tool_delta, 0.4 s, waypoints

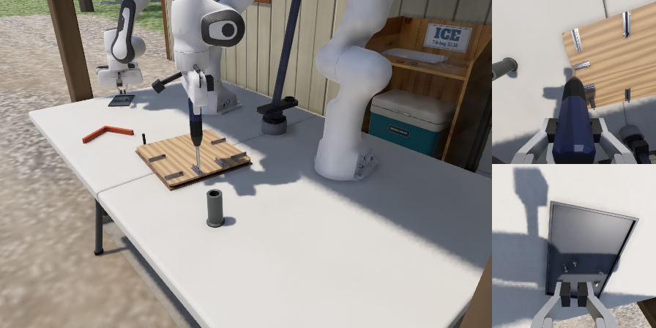R -590 539 1704, 1 100 -1, -97 1 -24, 8. L -141 348 962, -1 100 0, -30 -1 95, 33. Camera 587, 0 48 88, 100 0 0

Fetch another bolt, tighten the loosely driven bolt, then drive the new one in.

R496500507499498500510 L500500499500500500467
